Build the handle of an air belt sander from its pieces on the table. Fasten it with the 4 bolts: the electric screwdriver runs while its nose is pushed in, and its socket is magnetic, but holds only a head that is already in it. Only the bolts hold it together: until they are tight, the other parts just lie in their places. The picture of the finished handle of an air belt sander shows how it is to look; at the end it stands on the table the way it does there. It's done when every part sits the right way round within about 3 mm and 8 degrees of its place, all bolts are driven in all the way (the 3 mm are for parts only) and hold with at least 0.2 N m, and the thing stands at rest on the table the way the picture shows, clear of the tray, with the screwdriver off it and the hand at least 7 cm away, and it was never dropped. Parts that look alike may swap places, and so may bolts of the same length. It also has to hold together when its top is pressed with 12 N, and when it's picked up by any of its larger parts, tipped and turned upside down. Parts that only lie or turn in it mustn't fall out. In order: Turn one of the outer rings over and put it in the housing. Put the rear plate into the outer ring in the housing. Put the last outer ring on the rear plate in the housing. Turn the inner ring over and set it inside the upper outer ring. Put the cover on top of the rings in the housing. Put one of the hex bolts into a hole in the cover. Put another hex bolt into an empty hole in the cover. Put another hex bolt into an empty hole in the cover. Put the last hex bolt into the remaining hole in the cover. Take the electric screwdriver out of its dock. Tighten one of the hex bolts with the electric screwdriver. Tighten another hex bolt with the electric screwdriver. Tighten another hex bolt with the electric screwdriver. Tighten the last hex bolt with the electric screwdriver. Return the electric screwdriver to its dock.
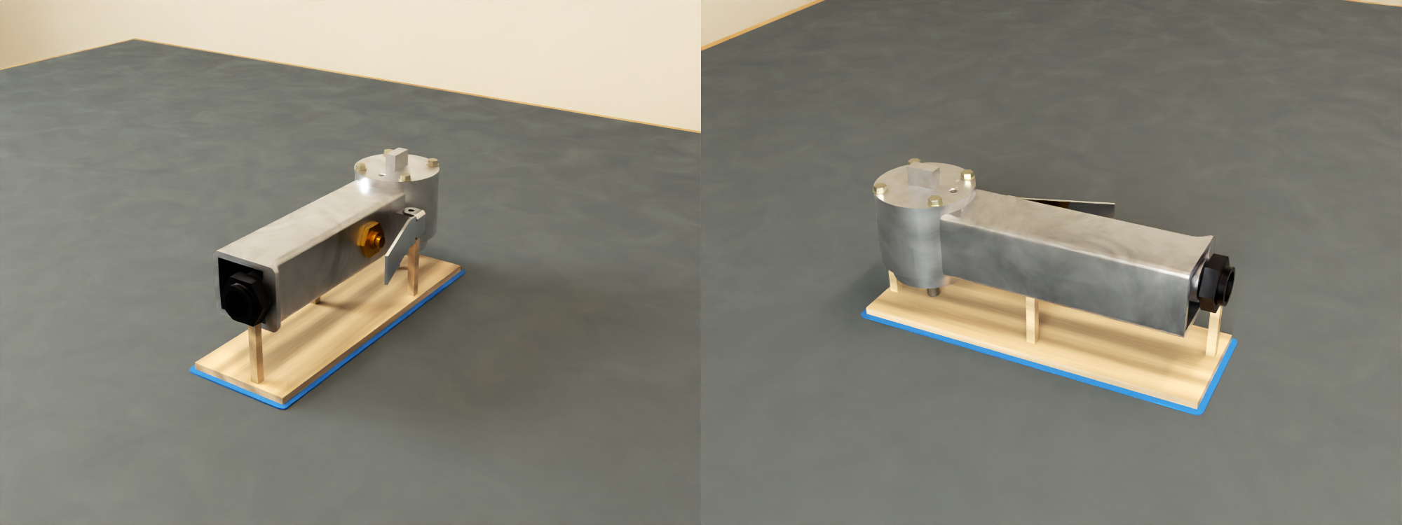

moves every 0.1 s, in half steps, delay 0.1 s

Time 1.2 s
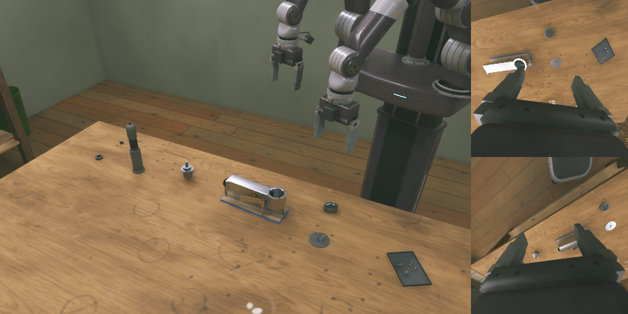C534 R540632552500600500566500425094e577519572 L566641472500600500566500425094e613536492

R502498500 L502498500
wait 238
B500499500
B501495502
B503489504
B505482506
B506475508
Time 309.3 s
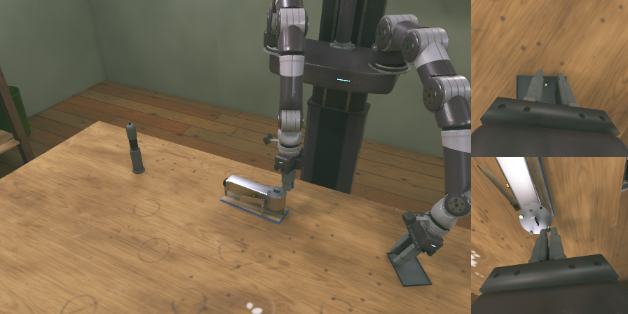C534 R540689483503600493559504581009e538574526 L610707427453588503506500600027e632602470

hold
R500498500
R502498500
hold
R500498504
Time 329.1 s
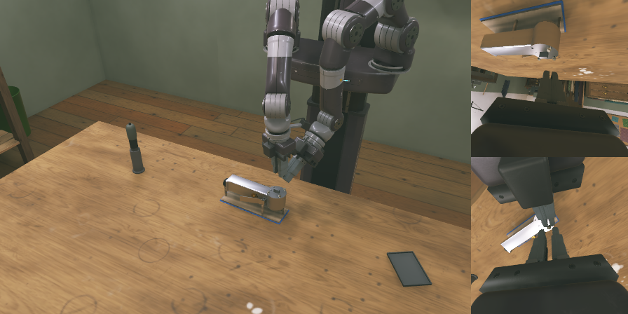C534 R532671478510599507559500420015e532565523 L536679480440566455559499419004e571572507

R500508500
R502510500
R502510502
R500508502
R500506502
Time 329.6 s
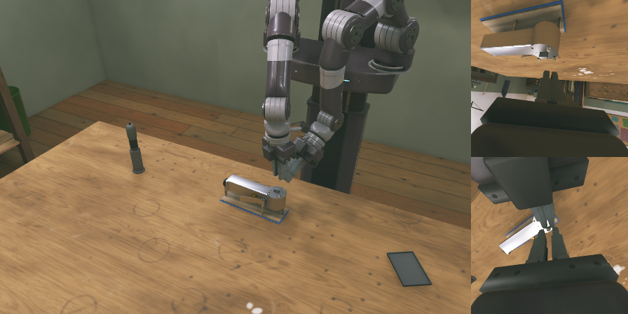C534 R532673478510599508559500420015e532567522 L536679480440566455559499419004e571572507

hold
R502500502
R502498502498500502486
hold
R500498502500500500500
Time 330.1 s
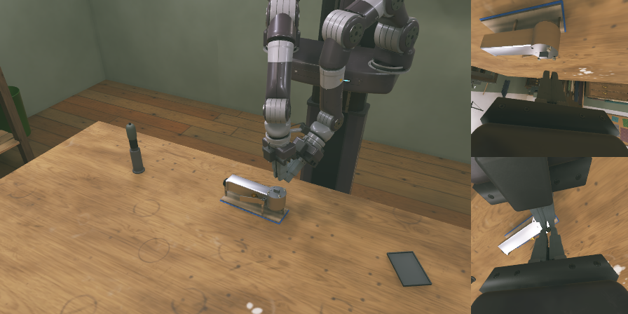C534 R532674478510599507559500420009e532567522 L536679480440566455559499419004e571572507

hold
hold
hold
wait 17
L500498502500500500509
hold
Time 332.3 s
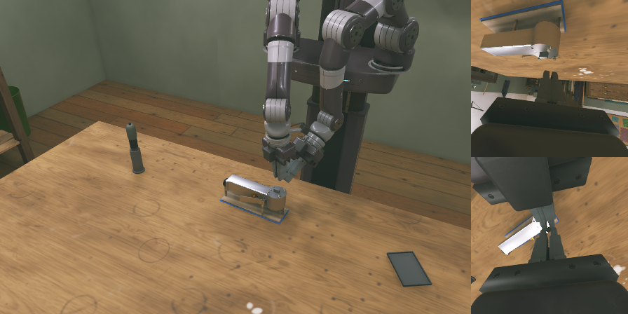C534 R532674478510599507559500420009e532567522 L536679480440566455559499419004e571572507

hold
R502496502 L502496502
R502492504 L504494504
R500486504 L509490510
R500480502 L515484513e498488498
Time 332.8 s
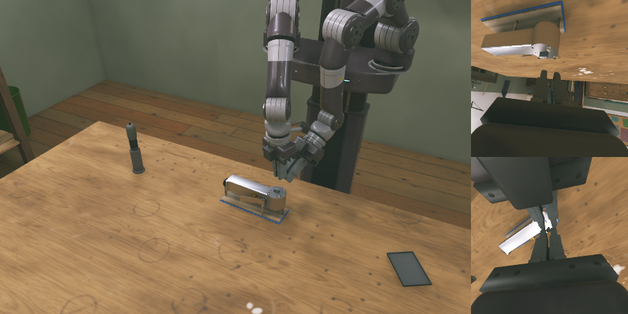C534 R532673478510599507559500420009e532567522 L536678481440566455559499419013e571571507

R500482504500508500500e500492508 L525482513502498498500
R497490510500522502500 L539482510504494494500
R491502519500540504500 L556486503509488489500
R489514525500558506500 L572490492515484483500
R488528531500572508500 L589498481519478477500
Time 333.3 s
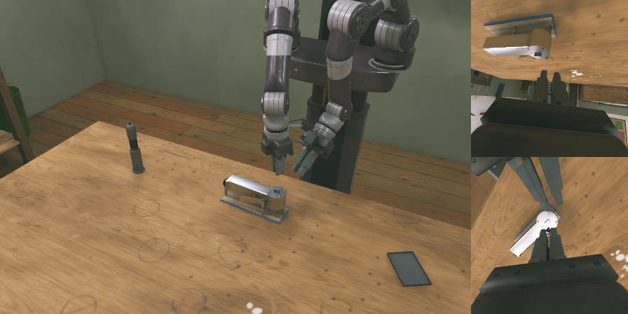C534 R531671480509599505539501408009e531564524 L547674482447572455564500423013e574565506

R486538535498580508500 L603500475523472475500
R486542531496576506500 L609500474527470477500
R487542527498566504500 L609502478529468476500
R491538522498546504500 L605502478531464476500
R497530514498526502500 L603500479533462478500
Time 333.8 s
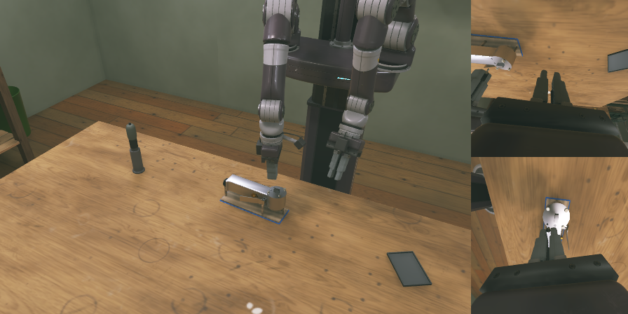C534 R527683488505600500473501404009e530566526 L575675476475590465582500443013e587554496

R501522510498512500500 L605498480533462480500
R500514504 L605498482533462482500
R500508502 L595496485533466486500
L579496488530470490500
L561498489522476493500e543504486
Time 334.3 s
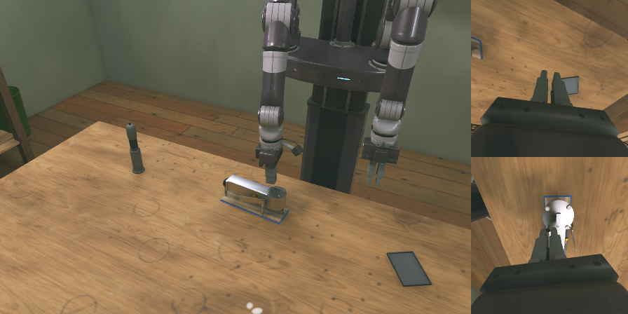C534 R527688489505600498465500406009e529570525 L602675470497599490596500473013e605549486

L542498494514484495500
L524498499508490498500
hold
L502498502
L500498502
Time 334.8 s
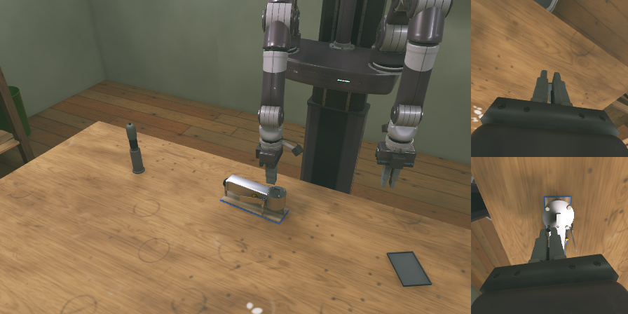C534 R527688489505600498465500406009e529571526 L610675468500600500599500484013e612549484

L500498502
hold
hold
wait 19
R500500502
R500504502
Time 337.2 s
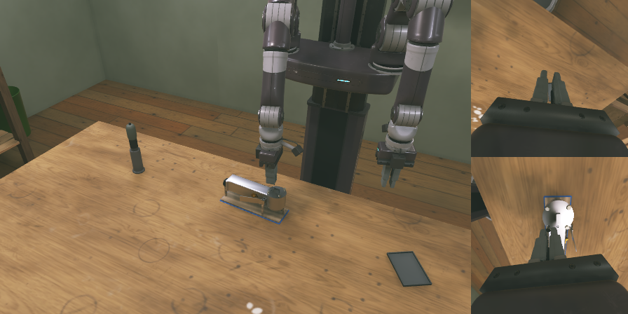C534 R527688489505600498465500406009e529571526 L610675468500600500599500484013e612549484

R500508502
R500506502
R500504504
hold
R498500502
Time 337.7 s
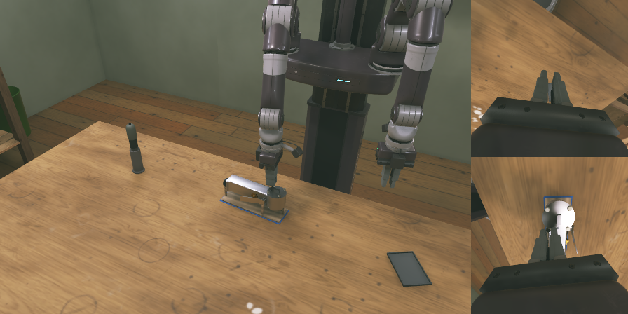C534 R527689489505600498465500406009e529572525 L610675468500600500599500484013e612549484

R498500502
R498500504
hold
R498498502
R498498500
R498498498
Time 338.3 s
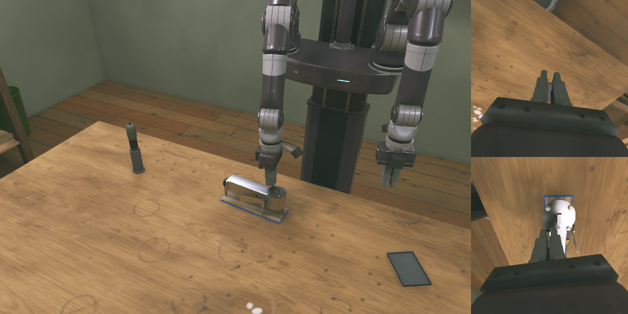C534 R527690490505600498465500406009e529572525 L610675468500600500599500484013e612549484

R500498500
R502500504
hold
hold
R498498504
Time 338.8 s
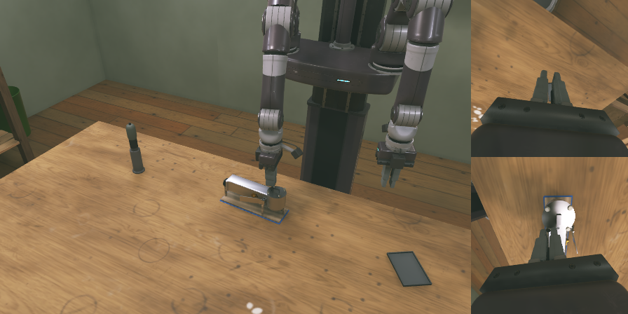C534 R527690489505600498465500406009e529573525 L610675468500600500599500484013e612549484

R496498502
R498500500
R500500500
R502502502
hold
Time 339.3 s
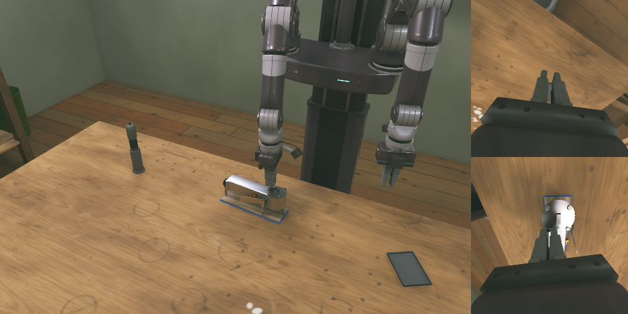C534 R526690489505600498465500406009e529573525 L610675468500600500599500484013e612549484

R502504502
R500506502
R500498502
hold
hold
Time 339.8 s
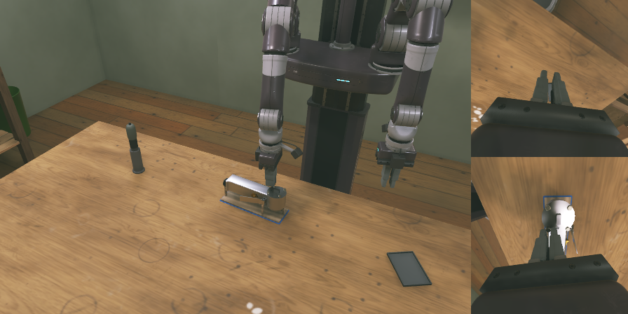C534 R527690489505600498465500406009e529573525 L610675468500600500599500484013e612549484

hold
hold
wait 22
R500496502
R500492502
R500494504500502500500
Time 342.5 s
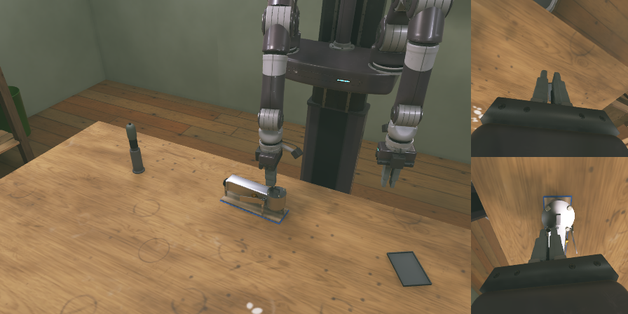C534 R527690489505600498465500406009e529572525 L610675468500600500599500484013e612549484

R500500504
hold
R500500502
R500500504
hold
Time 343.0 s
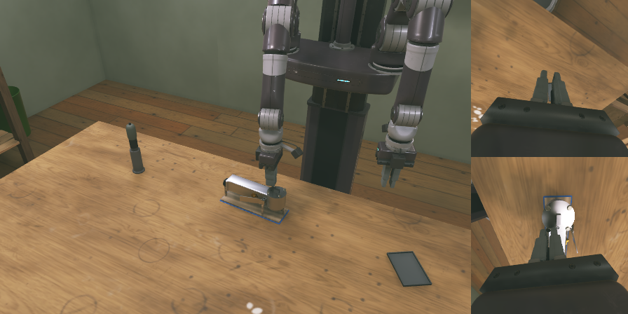C534 R527690489505600498464500407009e529572525 L610675468500600500599500484013e612549484

R498498504
R496498502
R498500500
hold
R502500502
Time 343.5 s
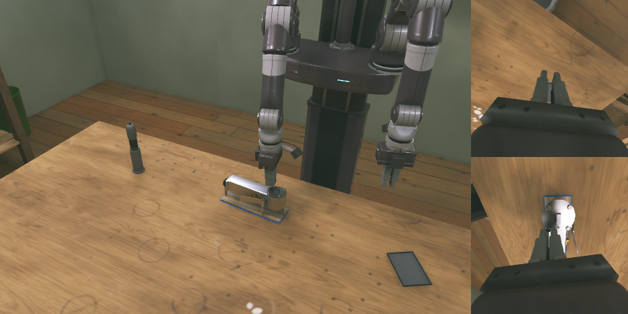C534 R526690489505600498464500407009e529572525 L610675468500600500599500484013e612549484

hold
R500500504
hold
R498498504
hold
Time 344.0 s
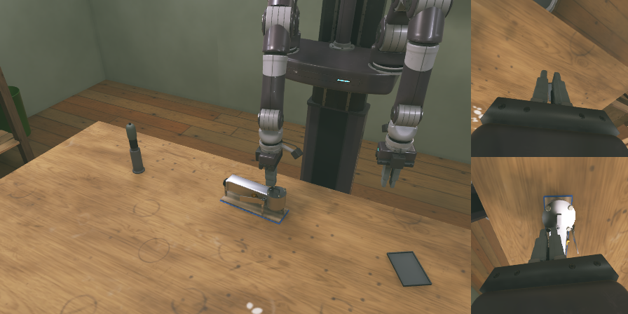C534 R527690490505600498464500407009e529573525 L610675468500600500599500484013e612549484

R498500502
R498500500
R500500500500500502500
R500500502
hold
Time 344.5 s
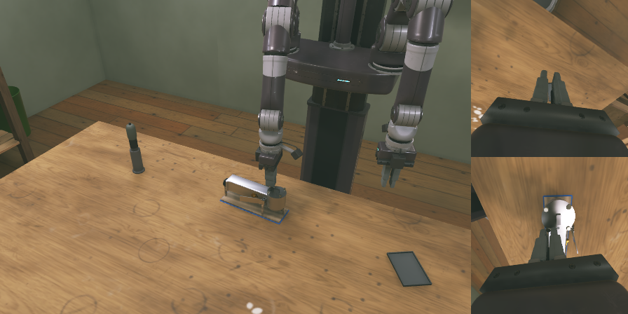C534 R527691489504600498464500407009e529573525 L610675468500600500599500484013e612549484

R500502502
R500504502
hold
hold
hold
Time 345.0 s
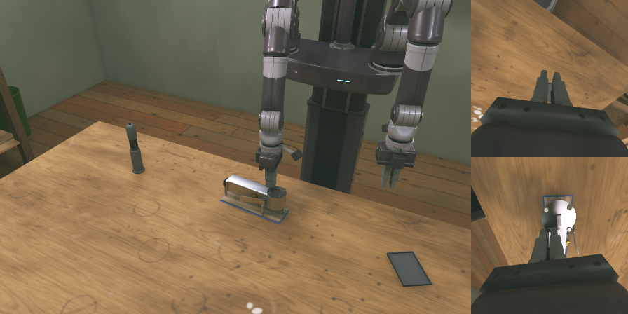C534 R527691489504600498464500407009e530574525 L610675468500600500599500484013e612549484

hold
hold
R498500502500500500515
R498500502500500500504
R500498502
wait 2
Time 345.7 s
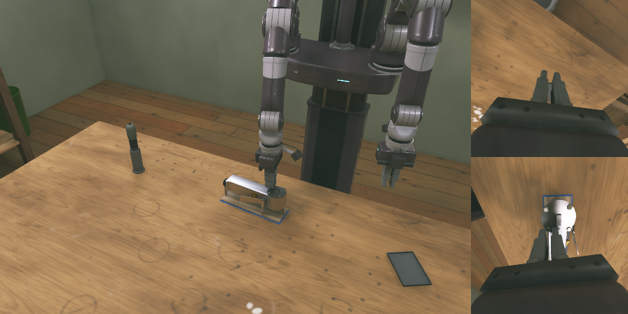C534 R526692489504600498464500407013e529574525 L610675468500600500599500484013e612549484

hold
R498496504
R500494504
R500488502
R500478502
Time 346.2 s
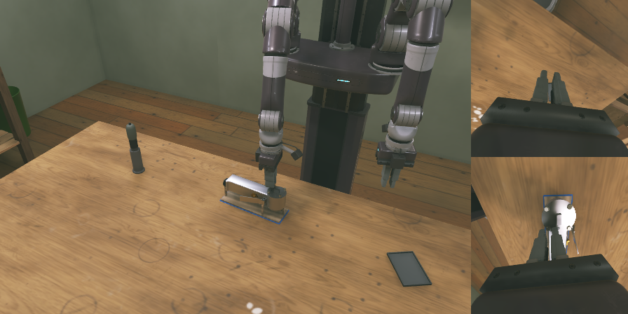C534 R527691490504600498464500407013e529573525 L610675468500600500599500484013e612549484

R500474502
R500478504
R498484502
hold
hold
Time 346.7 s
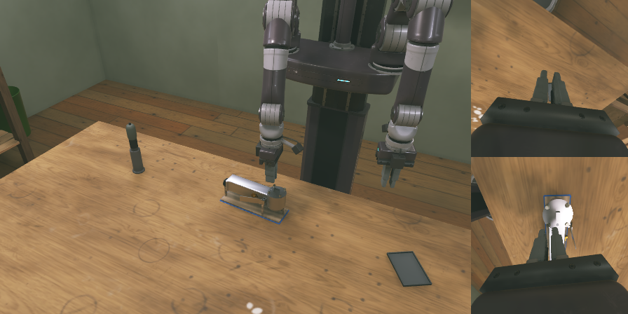C534 R526686490504600498464500407013e530569526 L610675468500600500599500484013e612549484

R500498502
hold
hold
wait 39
B500492500
B500477501
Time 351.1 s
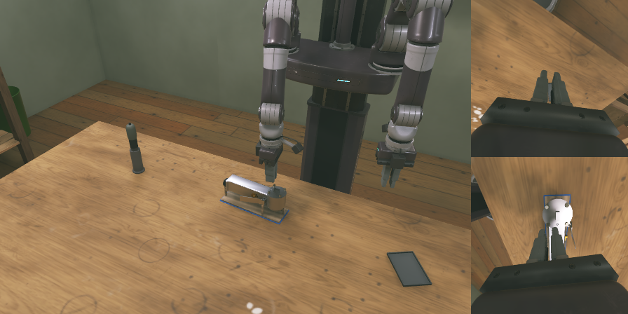C534 R526686490504600498464500407013e530569526 L610675468500600500599500484013e612549484

B500462501
B500455501
B500454501
B500463501
B500477501
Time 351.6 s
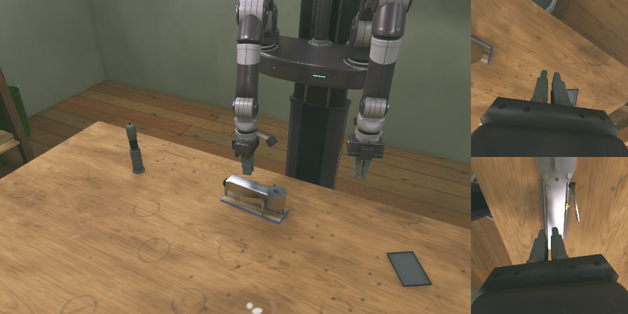C534 R506686500504600498465500406013e512568535 L590674479501600499599499484013e595549493

hold
hold
hold
hold
hold
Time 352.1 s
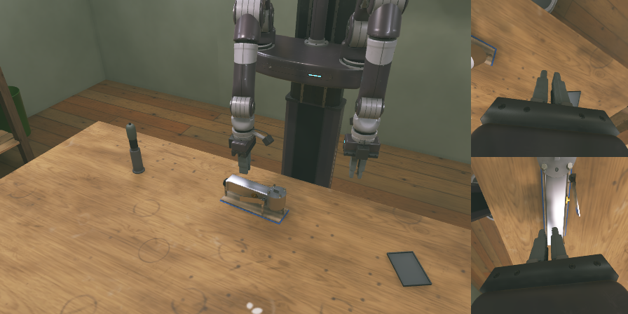C534 R505685501503600499465500406013e508569537 L589675480500600500599500484013e591549496

hold
hold
hold
hold
hold
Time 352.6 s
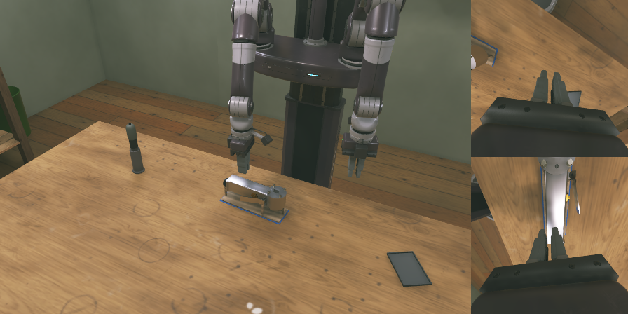C534 R505686501504600498465500406013e508569538 L588675480500600500599500484013e591549496

hold
R494496504500500500536
R484492509
R469484514500498500500
R451474521498496500500
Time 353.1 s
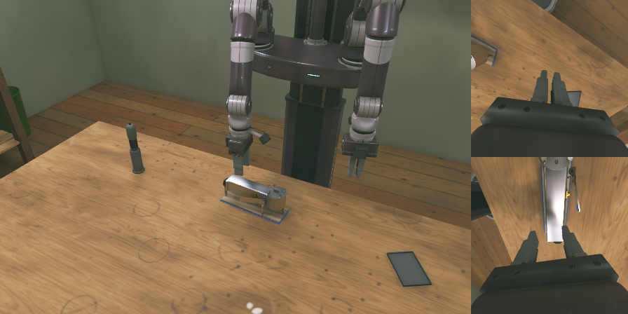C534 R502684502504600499465500406049e507568538 L588675480500600500599500484013e591549496

R433466530498494502500
R418460536500492502500
R412458541502494502500
R410456539502494502500
R408454537500494502500
